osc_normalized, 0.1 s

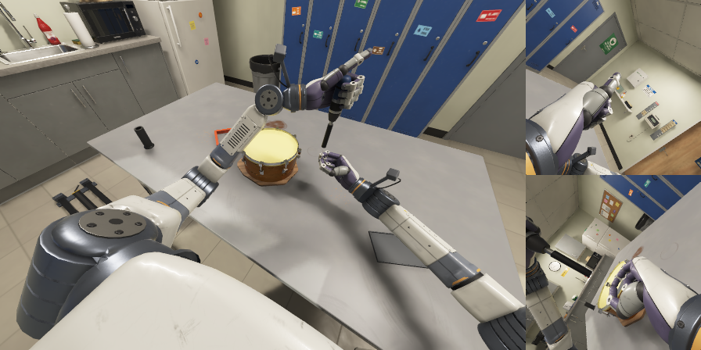R 573 121 165, -34 93 13, 94 34 1, 0, tips 18 41 105, 19 54 107, 7 45 63, -10 43 56, -22 42 51. L 562 55 404, -18 -98 9, -98 16 -14, 0, tips 66 -95 80, 22 -36 67, 5 -33 65, -11 -31 63, -27 -37 69. Base. Head 32 48. Camera 117 43 559, 57 36 -74, 54 -84 0

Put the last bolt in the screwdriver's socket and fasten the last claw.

[0.000, 0.000, 0.000, 0.005, 0.004, 0.000, 0.99, 0.000, 0.000, 0.000, 0.000, 0.000, 0.000, 0.000, 0.000, 0.000, 0.000, 0.000, 0.000, 0.000, 0.000, 0.000, -0.001, -0.002, -0.041, -0.003, 0.001, 0.003, 1.00, 0.000, 0.000, 0.000, 0.000, 0.000, 0.000, 0.000, 0.000, 0.000, 0.000, 0.000, 0.000, 0.000, 0.000, 0.000, 0.000, 0.000, 0.000, 0.000, 0.000]
